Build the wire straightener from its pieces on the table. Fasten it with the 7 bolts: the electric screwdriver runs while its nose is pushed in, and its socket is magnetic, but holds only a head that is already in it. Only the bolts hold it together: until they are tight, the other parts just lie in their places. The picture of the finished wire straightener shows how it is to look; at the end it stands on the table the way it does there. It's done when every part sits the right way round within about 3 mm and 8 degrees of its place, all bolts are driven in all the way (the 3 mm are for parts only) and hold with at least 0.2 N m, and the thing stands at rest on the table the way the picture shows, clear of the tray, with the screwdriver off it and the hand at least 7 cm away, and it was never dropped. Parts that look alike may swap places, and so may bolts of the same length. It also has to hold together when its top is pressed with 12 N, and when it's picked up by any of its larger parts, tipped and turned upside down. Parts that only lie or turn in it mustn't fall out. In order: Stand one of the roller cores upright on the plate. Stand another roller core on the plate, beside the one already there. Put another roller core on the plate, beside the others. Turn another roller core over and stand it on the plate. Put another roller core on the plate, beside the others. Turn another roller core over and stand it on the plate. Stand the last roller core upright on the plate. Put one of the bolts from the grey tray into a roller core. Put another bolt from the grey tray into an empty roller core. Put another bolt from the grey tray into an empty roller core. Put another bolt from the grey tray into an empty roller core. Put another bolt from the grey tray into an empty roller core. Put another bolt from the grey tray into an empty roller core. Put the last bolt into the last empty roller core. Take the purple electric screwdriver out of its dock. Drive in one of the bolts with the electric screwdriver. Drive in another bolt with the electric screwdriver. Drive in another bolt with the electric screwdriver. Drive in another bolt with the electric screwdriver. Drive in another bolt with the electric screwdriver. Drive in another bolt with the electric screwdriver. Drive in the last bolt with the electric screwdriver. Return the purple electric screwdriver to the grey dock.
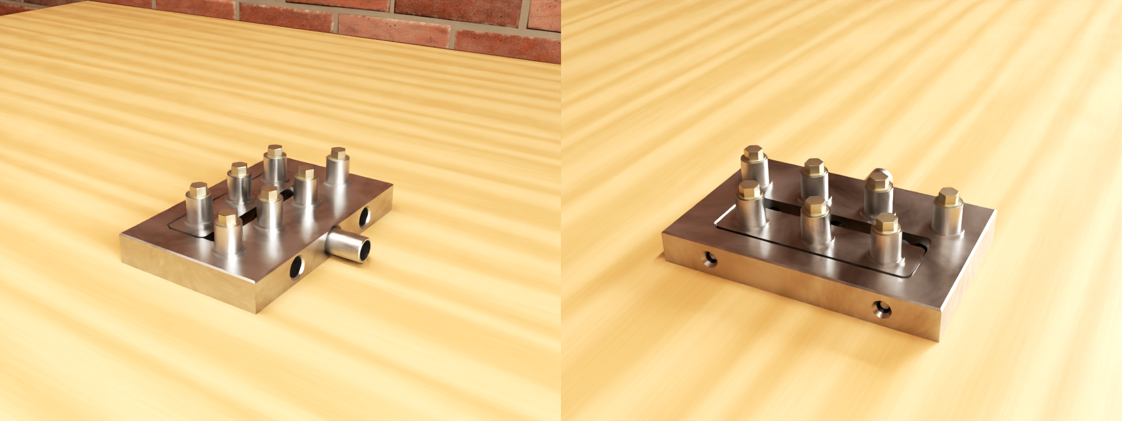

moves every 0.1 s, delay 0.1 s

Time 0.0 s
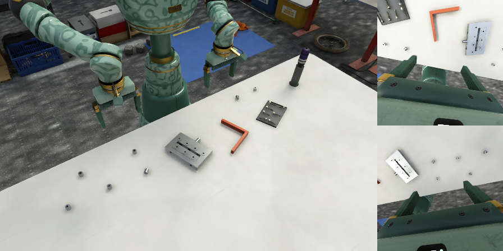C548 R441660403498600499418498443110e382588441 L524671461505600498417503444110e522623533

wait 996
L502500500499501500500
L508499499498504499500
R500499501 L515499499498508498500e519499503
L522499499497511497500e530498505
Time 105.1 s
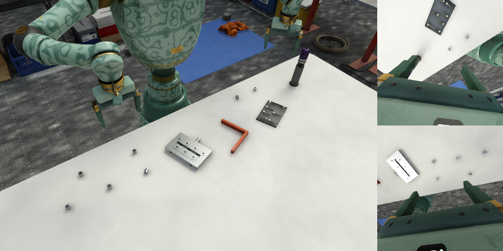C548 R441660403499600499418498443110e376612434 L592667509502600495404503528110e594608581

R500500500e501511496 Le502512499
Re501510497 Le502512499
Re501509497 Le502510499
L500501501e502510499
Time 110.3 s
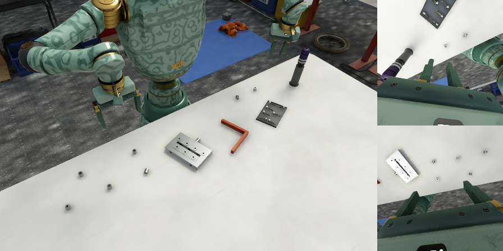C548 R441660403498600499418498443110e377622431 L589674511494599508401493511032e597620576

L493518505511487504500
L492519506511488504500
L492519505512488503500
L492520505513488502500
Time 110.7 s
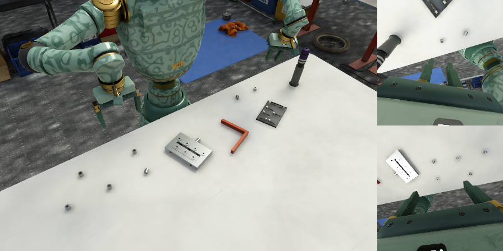C548 R441660403498600499418498443110e377622431 L585683513485596523401487490032e598623571

L493521505513488502500
L493522505512489502500
L493523505512489501500
L493525505513489501500
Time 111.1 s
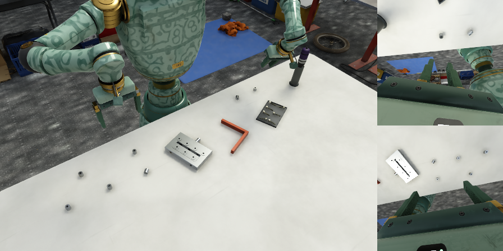C548 R441660403498600499418498443110e377622431 L582692516476589538405488470032e598626563

L492528505514489500500
L492533505513490500500
L492539505513491500500
L494541504511493499500e490528481
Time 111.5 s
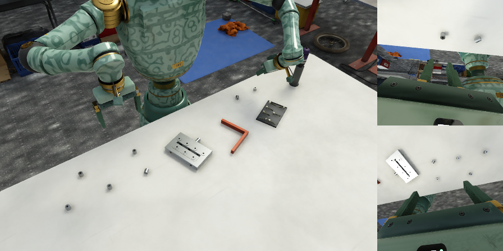C548 R441660403498600499418498443110e377622431 L579705518468580551412495453032e596633555

L496540502507495499500
L498533502
L500522501500499499500
L500512500
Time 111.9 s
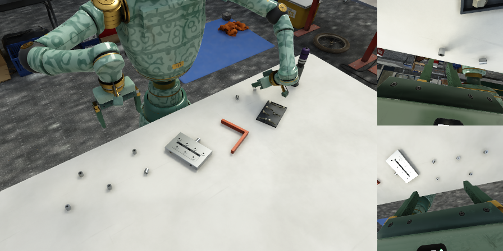C548 R441660403498600500418498443110e377622431 L577722520464573558416502445032e592644547

hold
hold
hold
L500500500
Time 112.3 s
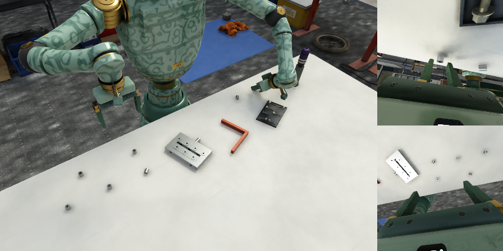C548 R441660403498600499418498443110e377622431 L577725519464573558417503445032e591646547

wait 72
L500501501
L501505501500501499500
L501507501
L500507500
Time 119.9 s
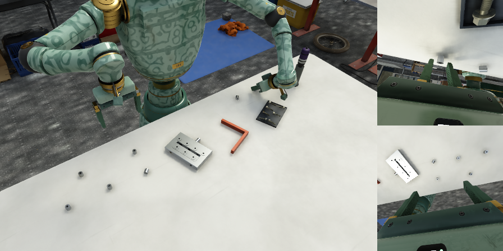C548 R441660403498600499418498443110e377622431 L577726520465573558416503446032e591647546

L500505500
L500502500500500500500
hold
hold
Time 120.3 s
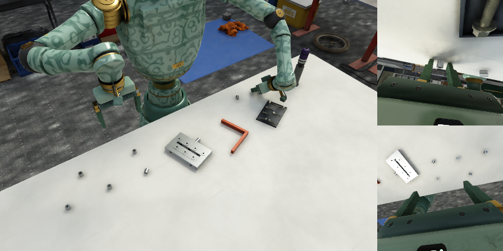C548 R441660403498600499418498443110e377622431 L577728520465573558416503446032e590648546

L500500500500500500468
hold
hold
hold
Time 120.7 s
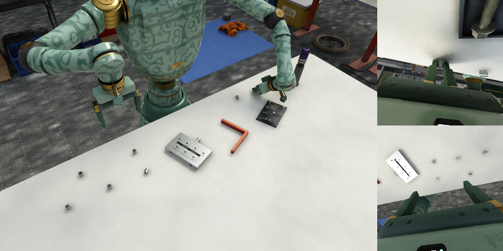C548 R441660403498600500418498443110e377622431 L577729519465573558416503446015e590648545

L500498501
L500494501
L500493500
hold
hold
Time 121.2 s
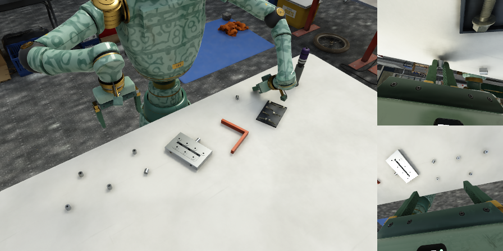C548 R441660403498600499418498443110e377622431 L577727519465573558416503446015e590647546

hold
hold
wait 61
L500500501497500498500
L500500501494500496500
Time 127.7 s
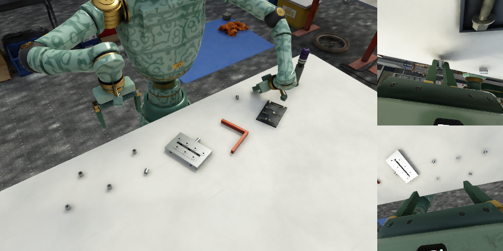C548 R441660403498600500418498443110e377622431 L577727519465574558416503446015e590647546

L500499501490500494500
L500499500487500492500
L500500500486499491500
L499500500485499490500
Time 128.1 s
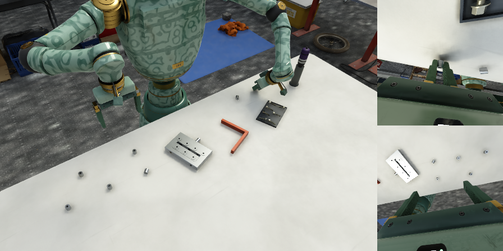C548 R441660403498600500418498443110e377622431 L577727519474585545416503445015e593644555

L499499500485500490500
L500499501485500490500
L500500501485500490500
L500500500485500490500
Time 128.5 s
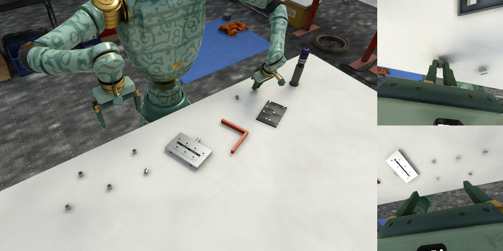C548 R441660403498600500418498443110e377622431 L578727519488596524417504444015e594641568

L500500500485500490500
L500500501485500490500
L500500501485500490500
L500499500485500490500
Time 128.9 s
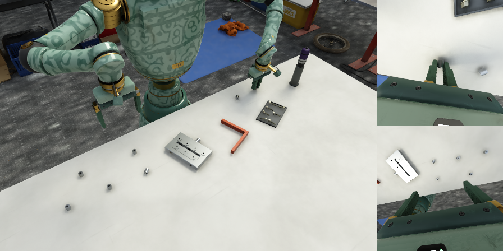C548 R441660403498600500418498443110e377622431 L578728518504600501418504443015e594638579

L500499500484500490500
L500500500484500490500
L501500500485500490500
L501500501485500490500
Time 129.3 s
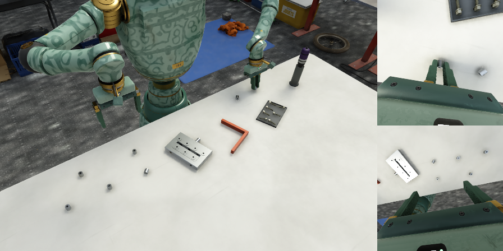C548 R441660403498600500418498443110e377622431 L578728518519596478418503443015e592636588

L500500501485500490500
L500500500485500490500
L500500500485500489500
L500499500485500489500
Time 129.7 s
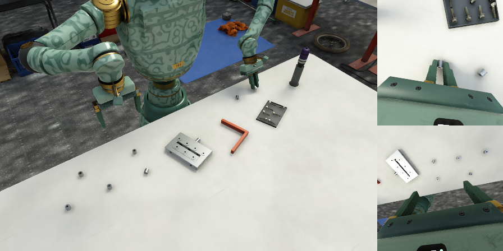C548 R441660403498600500418498443110e377622431 L579727517532585458419502442015e590636593

L500499500486500490500
L500500500488501492500
L499502500492501495500
L500503500
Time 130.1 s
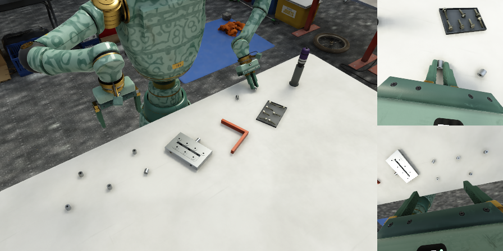C548 R441660403498600500418498443110e377622431 L579727517542570442418501442015e588639596

L500503500499500499500
hold
L500501500
L500501500500500500517
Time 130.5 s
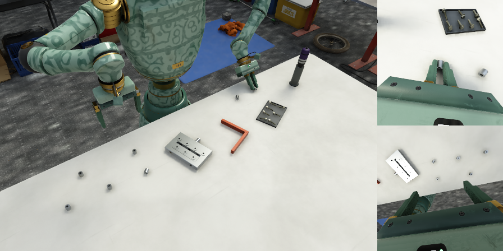C548 R441660403498600499418498443110e377622431 L579728517543568441418501442015e587640596

hold
hold
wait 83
L500499501
L500497501503500502500
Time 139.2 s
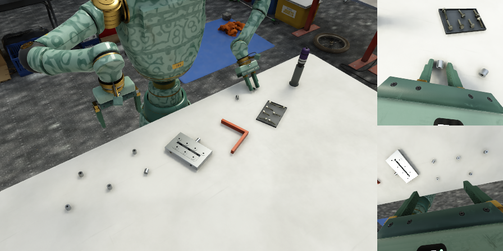C548 R441660403498600499418498443110e377622431 L579728517543568441418501442032e587640596

L500496500506499505500
L500497500510499507500
L501497500513500508500
L500498500514500509500
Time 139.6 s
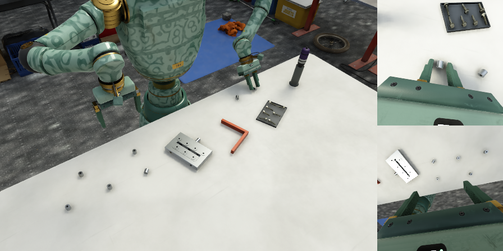C548 R441660403498600499418498443110e377622431 L579728517538578450419502442032e588638595

L499499500514500510500
L499500500515500510500
L500500500515500510500
L500500501515500510500
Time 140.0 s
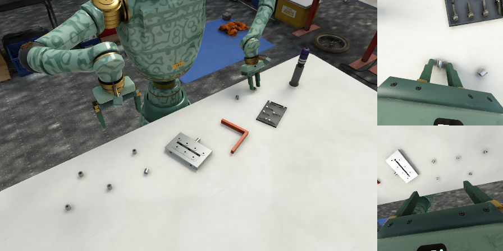C548 R441660403498600499418498443110e377622431 L578728517525592469418503442032e590636592

L500500501515500510500e506500483
L499500500515500510500
L500500500515500510500
L499500501515499510500
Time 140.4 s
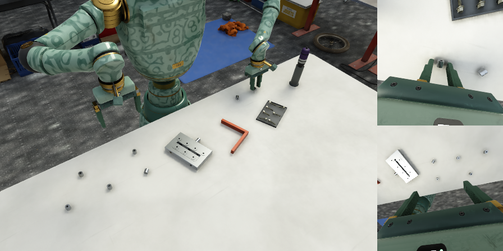C548 R441660403498600499418498443110e377622431 L578728518511599490418503443032e592636585

L499499501514499510500
L500499500515500510500
L500500500515500510500
L499500500515500510500
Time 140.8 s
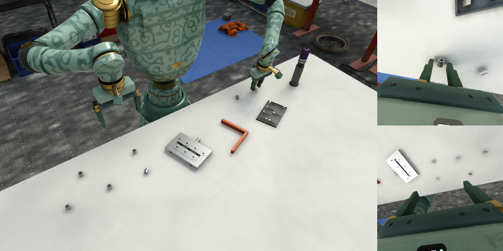C548 R441660403498600499418498443110e377622431 L578728519496599512417503444032e594639576

L499500500515500510500
L500500500514500510500
L500499501514500509500
L500499501515500509500
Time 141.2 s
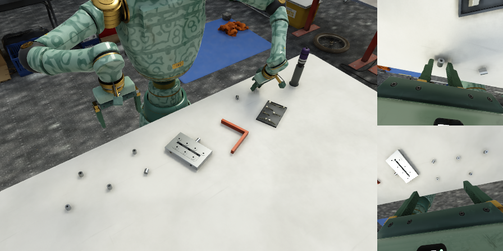C548 R441660403498600499418498443110e377622431 L577728519481592534417503444032e594642565

L500500500515500509500
L499500500514500509500
L499499500512500508500
L500499500509500506500
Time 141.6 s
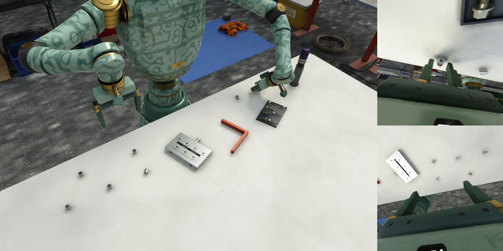C548 R441660403498600499418498443110e377622431 L577727520469579552417503445032e592645552

L500500500506500504500
hold
hold
hold
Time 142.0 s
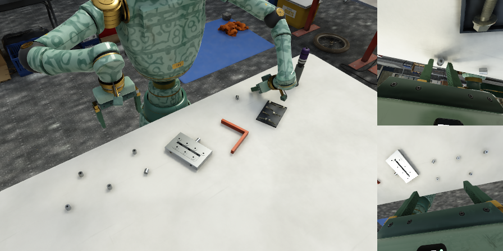C548 R441660403498600499418498443110e377622431 L577727520465573558416503445032e590647546

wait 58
L500501501
L500503501
L500504501500500500468
hold
